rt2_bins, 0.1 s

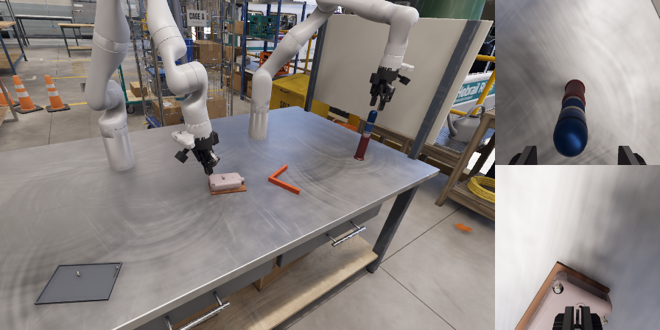R 380 -94 100, -7 19 -98, -97 -26 2, 5. L 472 635 264, 0 0 -100, 87 -50 0, 63. Camera 1053 -381 554, -71 47 -52, 52 85 6

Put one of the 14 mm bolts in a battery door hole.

0 127 131 124 130 128 129 255 128 128 128 128 128 128 68
